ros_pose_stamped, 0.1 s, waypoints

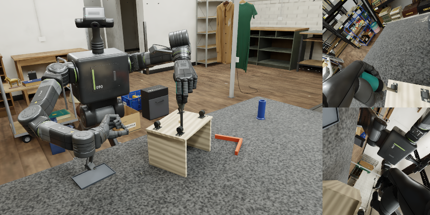R 506 -97 183, 9 98 -15, -99 10 8, 2, tips 18 35 107, 18 59 108, 6 43 74, -10 40 66, -21 39 60. L 659 53 307, 0 2 -100, -87 50 1, 28, tips 15 -20 124, 23 -63 125, 6 -63 125, -10 -43 57, -22 -42 51. Base. Camera 1324 -484 600, -78 52 -35, 57 82 -4
right_pose: {position: {x: 0.5056, y: -0.0973, z: 0.1825}, orientation: {x: -0.488, y: 0.581, z: 0.459, w: 0.462}}
right_gripper: {position: 0.0016}
right_thumb: {thumb_x: 0.0176, thumb_y: 0.0346, thumb_z: 0.1066}
right_index: {index_x: 0.0185, index_y: 0.0592, index_z: 0.1082}
right_middle: {middle_x: 0.0060, middle_y: 0.0432, middle_z: 0.0739}
right_ring: {ring_x: -0.0102, ring_y: 0.0404, ring_z: 0.0658}
right_little: {little_x: -0.0214, little_y: 0.0387, little_z: 0.0597}
left_pose: {position: {x: 0.6589, y: 0.0527, z: 0.3073}, orientation: {x: -0.500, y: 0.866, z: 0.009, w: 0.004}}
left_gripper: {position: 0.0276}
left_thumb: {thumb_x: 0.0149, thumb_y: -0.0204, thumb_z: 0.1238}
left_index: {index_x: 0.0235, index_y: -0.0629, index_z: 0.1250}
left_middle: {middle_x: 0.0062, middle_y: -0.0632, middle_z: 0.1251}
left_ring: {ring_x: -0.0105, ring_y: -0.0428, ring_z: 0.0568}
left_little: {little_x: -0.0221, little_y: -0.0416, little_z: 0.0507}
base: {forward: 0.0000, left: 0.0000, turn_left: 0.000}

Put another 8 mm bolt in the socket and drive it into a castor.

right_pose: {position: {x: 0.5054, y: -0.0973, z: 0.1827}, orientation: {x: -0.488, y: 0.581, z: 0.459, w: 0.462}}
right_thumb: {thumb_x: 0.0172, thumb_y: 0.0347, thumb_z: 0.1065}
right_index: {index_x: 0.0184, index_y: 0.0590, index_z: 0.1081}
right_middle: {middle_x: 0.0058, middle_y: 0.0435, middle_z: 0.0735}
right_ring: {ring_x: -0.0102, ring_y: 0.0405, ring_z: 0.0650}
right_little: {little_x: -0.0212, little_y: 0.0387, little_z: 0.0598}
left_pose: {position: {x: 0.6579, y: 0.0528, z: 0.3016}, orientation: {x: -0.499, y: 0.867, z: 0.009, w: 0.004}}
left_gripper: {position: 0.0132}
left_thumb: {thumb_x: 0.0160, thumb_y: -0.0453, thumb_z: 0.1168}
left_index: {index_x: 0.0217, index_y: -0.0513, index_z: 0.1210}
left_middle: {middle_x: 0.0054, middle_y: -0.0523, middle_z: 0.1200}
left_ring: {ring_x: -0.0103, ring_y: -0.0431, ring_z: 0.0561}
left_little: {little_x: -0.0213, little_y: -0.0405, little_z: 0.0518}
base: {forward: 0.0000, left: 0.0005, turn_left: 0.000}
